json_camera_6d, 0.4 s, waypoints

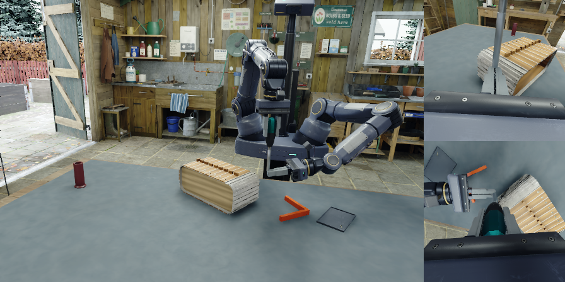R 211 -28 1064, -2 97 25, -99 2 -15, 31. L 219 120 1107, -99 16 2, -2 -27 96, 1. Base. Camera 567, 3 -96 -28
{"right": {"position": [0.211, -0.028, 1.064], "rotation": [0.148, 0.251, -0.957, -0.989, 0.023, -0.147], "gripper": 0.031}, "left": {"position": [0.219, 0.120, 1.107], "rotation": [-0.158, -0.950, -0.270, -0.025, -0.270, 0.963], "gripper": 0.001}, "base": [0.000, 0.000, 0.000]}

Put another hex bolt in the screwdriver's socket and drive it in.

{"right": {"position": [0.210, -0.029, 1.064], "rotation": [0.148, 0.252, -0.956, -0.989, 0.016, -0.149], "gripper": 0.000}, "left": {"position": [0.219, 0.119, 1.107], "rotation": [-0.154, -0.951, -0.268, -0.027, -0.267, 0.963], "gripper": 0.007}, "base": [0.000, 0.000, 0.001]}
